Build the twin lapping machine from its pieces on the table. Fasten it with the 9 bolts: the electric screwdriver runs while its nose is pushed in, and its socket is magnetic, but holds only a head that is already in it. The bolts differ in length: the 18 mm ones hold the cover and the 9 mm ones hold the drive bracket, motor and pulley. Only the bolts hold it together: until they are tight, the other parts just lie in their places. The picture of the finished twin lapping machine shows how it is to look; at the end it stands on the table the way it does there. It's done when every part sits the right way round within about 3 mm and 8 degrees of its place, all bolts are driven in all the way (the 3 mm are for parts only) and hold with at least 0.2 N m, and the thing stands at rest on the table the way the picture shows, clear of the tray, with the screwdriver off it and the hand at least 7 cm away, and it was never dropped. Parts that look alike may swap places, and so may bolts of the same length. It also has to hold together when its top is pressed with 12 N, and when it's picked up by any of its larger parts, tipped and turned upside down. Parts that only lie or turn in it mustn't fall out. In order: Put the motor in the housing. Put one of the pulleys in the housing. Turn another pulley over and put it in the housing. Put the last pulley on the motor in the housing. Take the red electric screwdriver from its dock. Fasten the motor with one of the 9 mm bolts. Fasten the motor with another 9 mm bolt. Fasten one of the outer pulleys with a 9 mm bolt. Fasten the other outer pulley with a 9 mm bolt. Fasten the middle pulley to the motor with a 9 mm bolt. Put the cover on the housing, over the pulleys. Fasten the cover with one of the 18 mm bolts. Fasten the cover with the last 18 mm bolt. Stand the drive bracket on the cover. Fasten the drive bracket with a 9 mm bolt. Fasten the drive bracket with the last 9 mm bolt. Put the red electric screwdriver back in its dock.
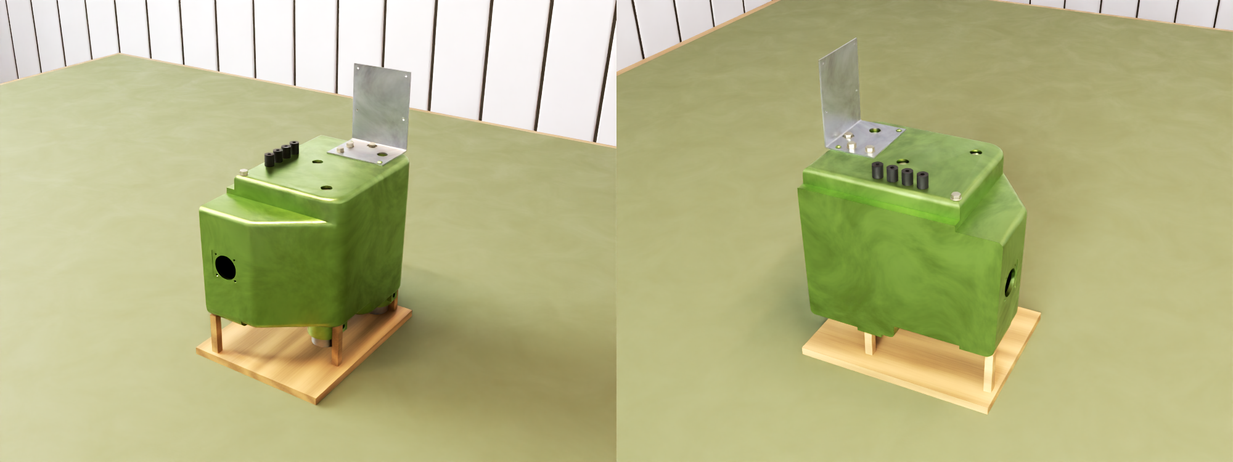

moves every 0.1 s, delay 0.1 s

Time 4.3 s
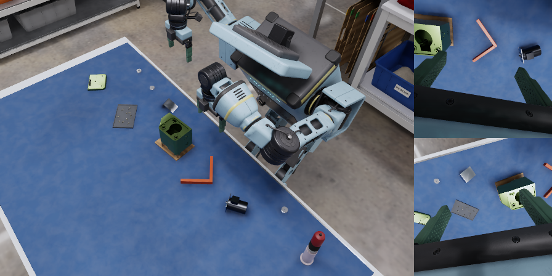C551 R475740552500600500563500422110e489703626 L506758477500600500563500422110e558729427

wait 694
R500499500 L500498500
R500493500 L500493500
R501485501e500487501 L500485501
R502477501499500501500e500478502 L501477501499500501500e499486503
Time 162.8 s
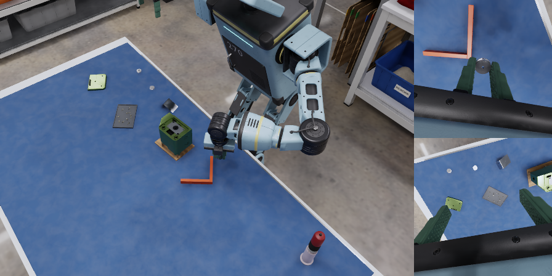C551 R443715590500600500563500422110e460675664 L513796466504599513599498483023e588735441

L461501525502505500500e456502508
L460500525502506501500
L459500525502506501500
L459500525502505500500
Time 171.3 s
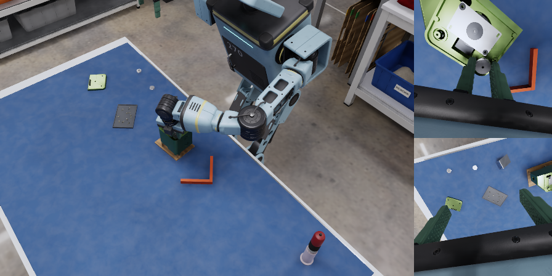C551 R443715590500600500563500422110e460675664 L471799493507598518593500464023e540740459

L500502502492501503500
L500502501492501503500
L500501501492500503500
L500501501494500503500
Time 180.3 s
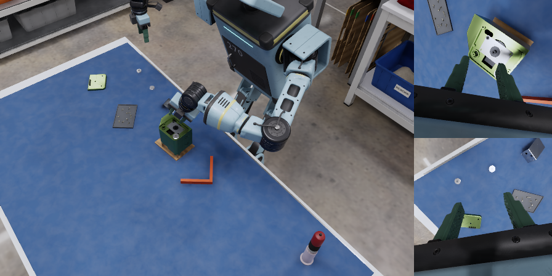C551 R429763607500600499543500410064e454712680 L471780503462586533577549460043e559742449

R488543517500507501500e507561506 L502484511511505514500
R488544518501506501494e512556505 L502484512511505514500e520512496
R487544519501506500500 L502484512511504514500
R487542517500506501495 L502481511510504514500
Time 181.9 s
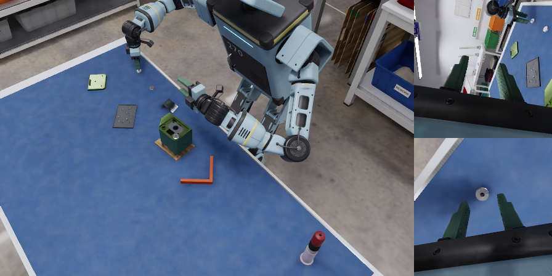C551 R412822630500600500516500401045e467757684 L476751521436504577504600498045e581770455

L502497502502501503500
hold
hold
hold
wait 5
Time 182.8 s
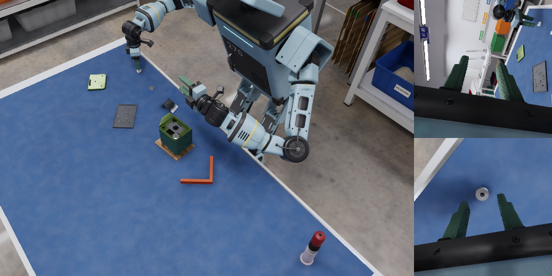C551 R412822630500600500516500401045e467757684 L476750521437500578500600500045e581774457

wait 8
R500503501
R499508501500500500497
R499514501500500500507
R499518500500500501490
R500516500
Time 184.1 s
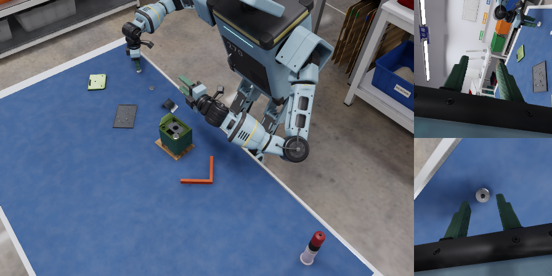C551 R412825630500600500516500401042e467758683 L477750521437500578500600500045e581774457

R500511500
R500507500500500500500
R500505500
R500503500
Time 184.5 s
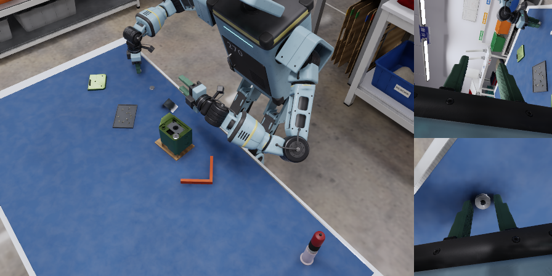C551 R412830630499600500516500401034e468761682 L477750521437500578500600500045e581774457

hold
R500501500
hold
hold
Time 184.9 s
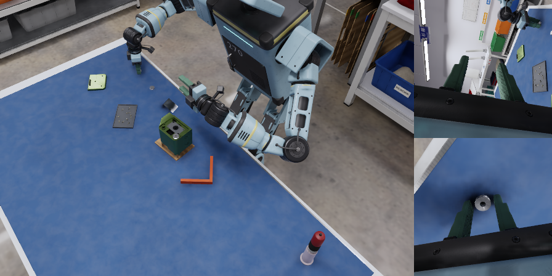C551 R412831630499600500515500401034e468761682 L477750521437500578500600500045e581774457

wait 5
R500500500500500500466
hold
hold
hold
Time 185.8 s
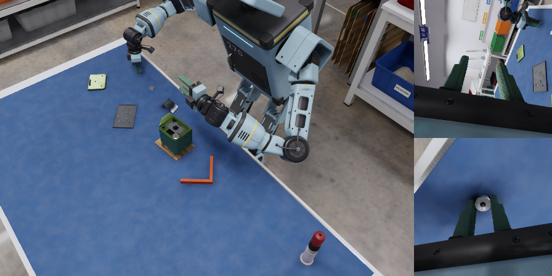C551 R412831630499600500515500401023e468761682 L477750521437500578500600500045e581774457

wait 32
R500499500e501503499
R500496500
R500491499
R502484496500501498500
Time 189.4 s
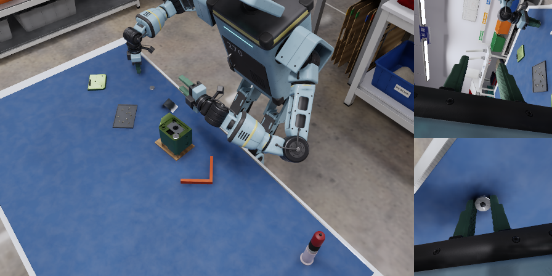C551 R412831630499600500516500401023e468762682 L476750521437500578500600500045e581774457

R505480492499502496500
R510477484497504493500
R515476476495506489500
R520476469495507486500e490508487
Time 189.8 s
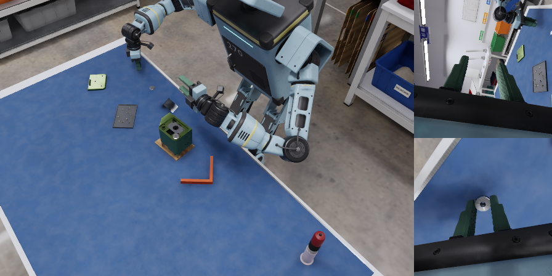C551 R414823626505600498512497401023e466759682 L476750521437500578500600500045e581774457

R523477464494507485500
R524476463493508484500
R523474464493508484500e487501487
R522474464494508484500e484493490
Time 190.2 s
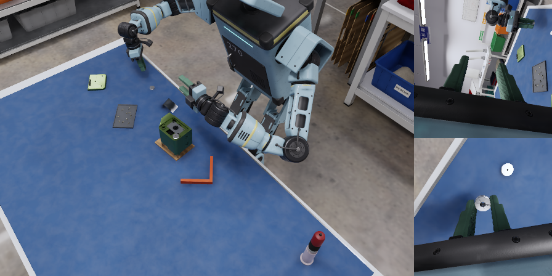C551 R424812612525596488500488401023e462763676 L476750521437500578500600500045e581774457

R521474464494508484500e486496489
R520475464493509484500
R520474464493509484500e490502488 L500499500
R521475464494508484500
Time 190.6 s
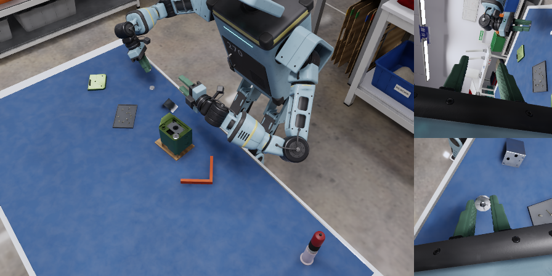C551 R433801597544586475484481403023e456762671 L476750521437500578500600500045e581774457

R520474464494508485500
R520474463493509485500
R520474463493509484500
R520474464493508484500
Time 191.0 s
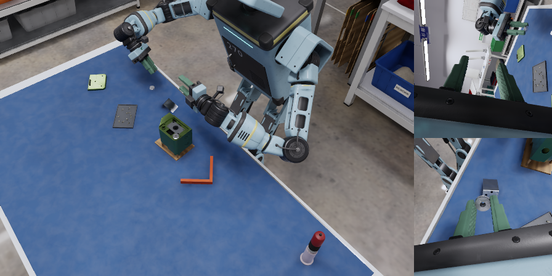C551 R442790581558572462467478408023e453766664 L476750521437500578500600500045e581774457

R520473464493508484500
R519473463494509484500
R519473463494509485500
R518472464493508485500
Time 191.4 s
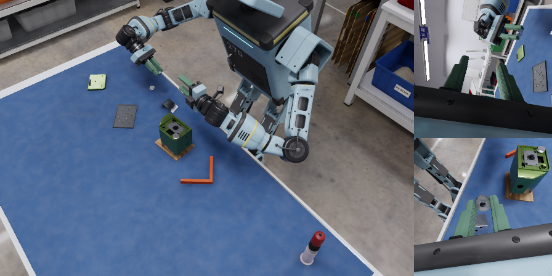C551 R451779566568553449451480415023e453772656 L476750521437500578500600500045e581774457

R518471465493508484500
R519471464493509484500
R519472462494509485500
R518472463494508485500
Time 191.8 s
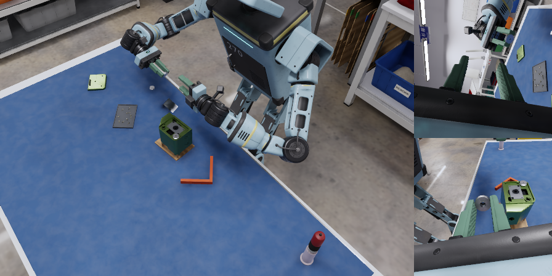C551 R459767550570531436437486424023e454779648 L476750521437500578500600500045e581774457

R517472465493508485500
R516474467494508486500
R513478472495507487500
R510484480496506491500
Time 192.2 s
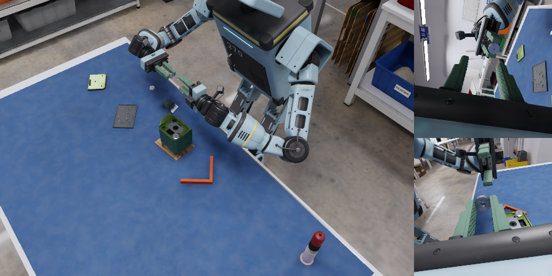C551 R467755535567510426426495432023e457785638 L476750521437500578500600500045e581774457

R506491488497504494500
R503496495
hold
hold
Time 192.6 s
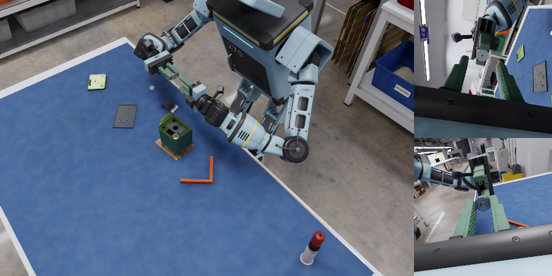C551 R470750529563501422422500437023e459788634 L476750521437500578500600500045e581774457

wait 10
L498500503500501500500
L494500506501503500497
L490500511501503501507
L486499515501503501491
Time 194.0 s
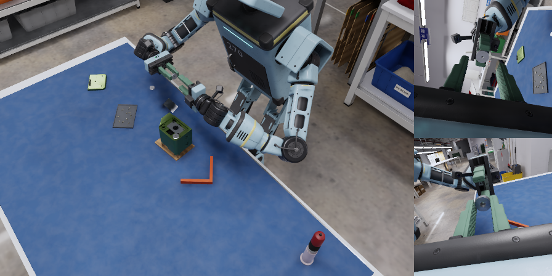C551 R470750529563501422422500437023e459788634 L475750523439500579500600501043e579775458

L488499515
L491499511e488497502
L495500507
L497500504500500500500
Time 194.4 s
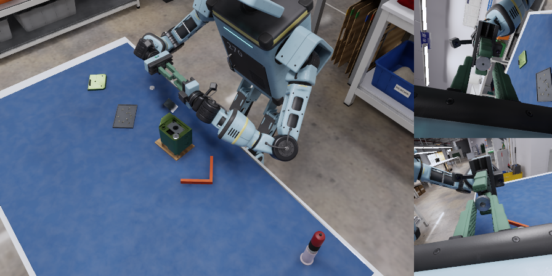C551 R470750529563501422422500437023e459788634 L470750528441498581499600501034e572775460

hold
L499500501
L499500501
hold
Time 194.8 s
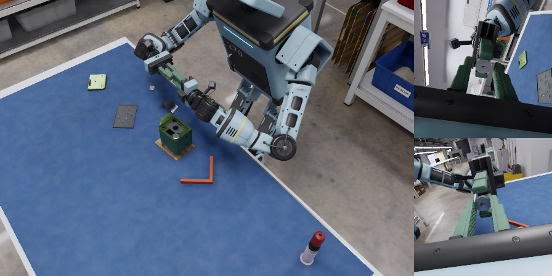C551 R470750529563501422422500437023e459788634 L470750530441498581499600501034e571775461

hold
hold
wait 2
L500500500500500500466
hold
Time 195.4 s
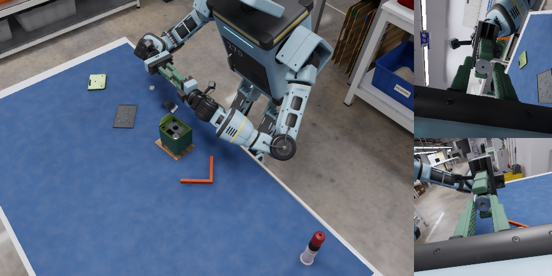C551 R470750529563501422422500437023e459788634 L469750530441498581499600501032e571775461

hold
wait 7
R500500500500500500514
hold
hold
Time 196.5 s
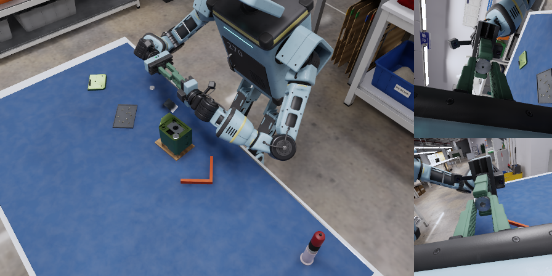C551 R470750529563501422422500437023e459788634 L469750530441498581499600501023e571775461

hold
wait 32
R498500502 L501500499
R496500506 L502501497
R491501513 L501503495498500499500
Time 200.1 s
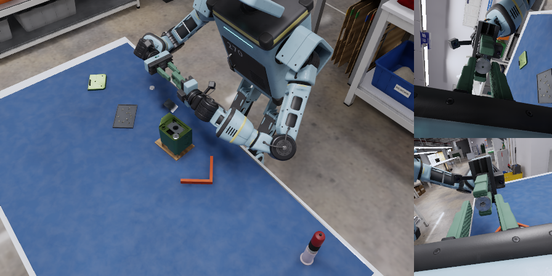C551 R470750529563501422422500437037e459788634 L470750530441498581499600501023e571775461

R487503518501500501500 L500506494495499497500
R485508522504500503500 L498510494491499495500
R486514524506500505504 L496514493488498493500
R487520524509500507500 L494518492486498491500
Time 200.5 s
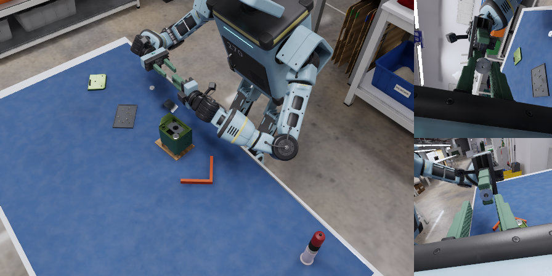C551 R465752536563504422422500437037e459786641 L470752527441506580503600494023e572772458

R488525523512500509500 L494520493485498490500
R489528522514500511500 L493520492484497490500
R490530521514500511500 L493520492483497490500
R490530522514499511500 L493520493483498490500
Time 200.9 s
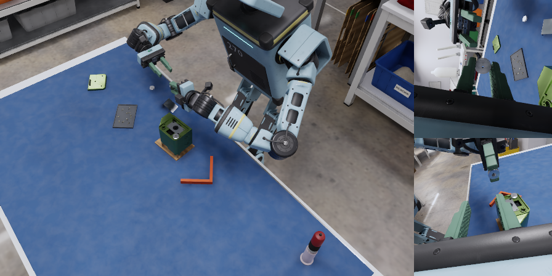C551 R459762546561524424422500437041e457779651 L467761524441532574517595474023e568761452

R489529524515499511500 L493520493484498490500
R488529524515500511500 L494520492484498491500
R488530523514500512500 L495519492483498491500e483478500
R488530523514500512500 L495519491483497490500
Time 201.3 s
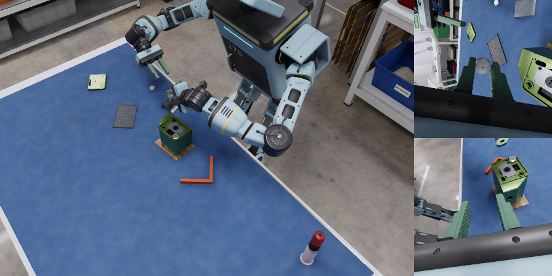C551 R454775556555549433422500437041e455771660 L464769521445556562531582453023e561753451

R488529524515500511505 L495518490484497490500
R488530525515500511500 L495520490484497490500
R488530525514500511500 L495519490484498490500
R488529524514500511500 L495518491484498490500
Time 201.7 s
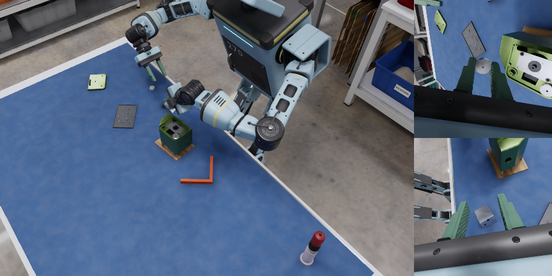C551 R449787567545571446423500437046e454764666 L462778517453577543545563437023e553745452

R488529524514500512500 L495517491484498491500
R487527525514500512500 L495517490483498491500
R486527526515500511500 L495517490484497490500
R486526525515500511503 L495517490484497490500
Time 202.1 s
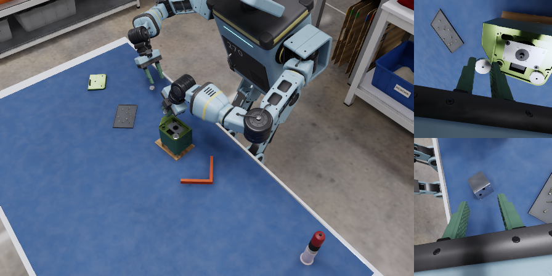C551 R444800577531587462423500437046e454759670 L460786512464591522554539426023e544739457

R487525525514500511500 L496517490484498491500
R487525525514500512495 L496515491484498491500
R488526525514500512500 L497513493486498492500
R488525523513500511500 L497509495490498494500
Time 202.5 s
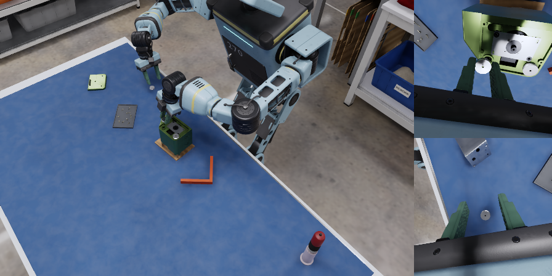C551 R438811588515597481423500437044e454757671 L458793508477597498561513422023e534735465

R489522521512500509500 L498506496493499496500
R492516516509501507500 L499503498
R495511511506501505500
R498506506
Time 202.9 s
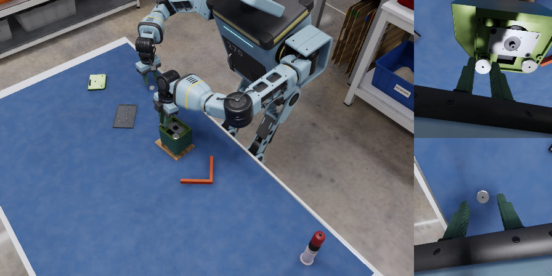C551 R433820597502600498422500437044e454758671 L457796506484598487562500422023e529734469

hold
hold
hold
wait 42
L500502500
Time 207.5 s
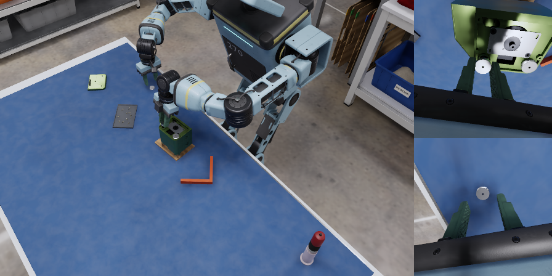C551 R433821598500600501422500437044e454758671 L457796506484598487562500422023e529734469

L501503500
L501504500
L500504501
L500505501
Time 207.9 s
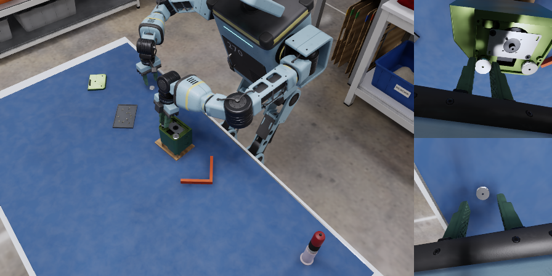C551 R433821598500600501422500437044e454758671 L457797506484598487562500422023e529735469

L500505500
L500505500
L500500500
hold
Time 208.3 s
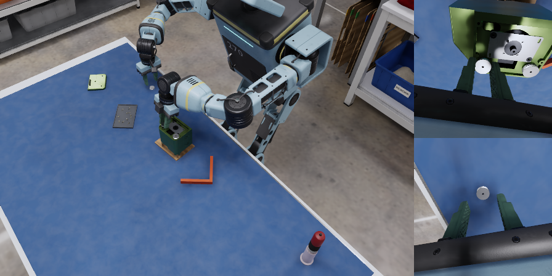C551 R433821598500600500422500437044e454758671 L457798507483598487562500422023e529736470

hold
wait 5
L499501499
L499502498
L499502498
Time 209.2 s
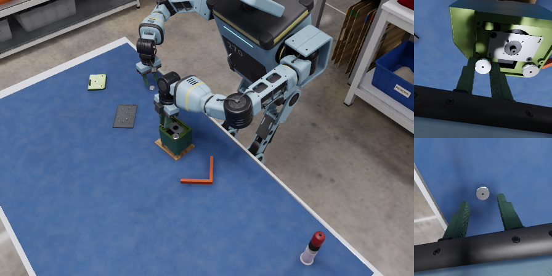C551 R433821598500600500422500437044e454758671 L457798507484598487562500422023e529736470

L498502498
L498502498
L498502497
L497502497
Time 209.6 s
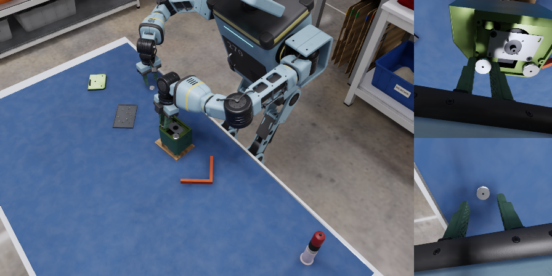C551 R433821598500600500422500437044e454758671 L457798506484598487562500422023e529736470

L497502497500500500500
L498502497502500497500
L498503498504500494500
L499502500505500493500
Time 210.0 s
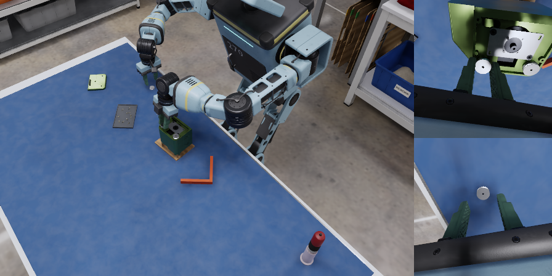C551 R433821598500600501422500437044e454758671 L457798506486598489562500422023e529736470

L499501500506500494500
L500502500506500493500
L500502500505500494500
L500501501503500496500
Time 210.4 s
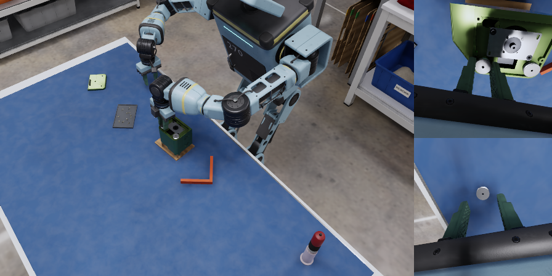C551 R433821598500600501422500437044e454758671 L457799506497600498562500422023e527737472

L500501501
L500501500500500500500
hold
hold
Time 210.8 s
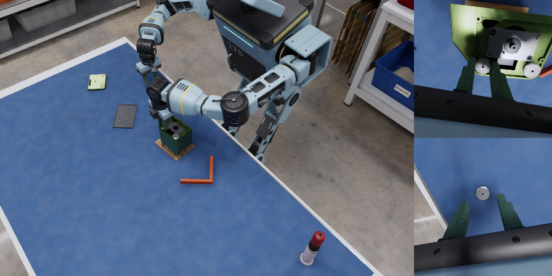C551 R433821598500600501422500437044e454758671 L457800506500600500563500422023e526738473

hold
hold
hold
L500502500
L501504500
L500500500
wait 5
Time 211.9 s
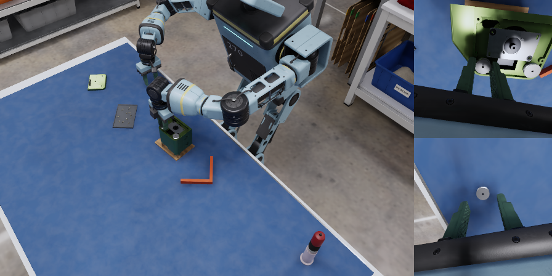C551 R433821598500600501422500437044e454758671 L457800506500600500563500422023e526738473

hold
L500500500500500500515
L500500500500500500511
hold
hold
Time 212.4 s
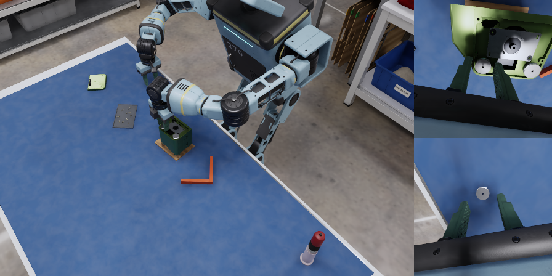C551 R433821598500600501422500437044e454758671 L457800506500600500563500422034e526738473

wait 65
R500503500
R500508501500500500503
R501514501
R500518500500500500488
R500517500
